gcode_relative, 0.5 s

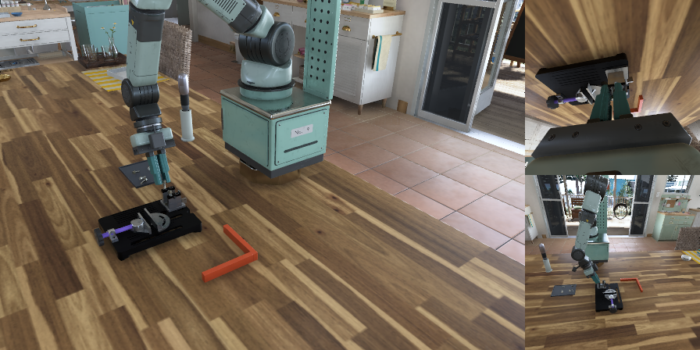R 360 20 90, 3 43 -90, -100 2 -3, 11. Camera 705 935 613, -51 -71 -47, -81 58 1

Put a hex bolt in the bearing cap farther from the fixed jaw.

G91 G1 X1.2 Y0.1 Z-2.0 A0.0 B0.0 C0.0 S0.0
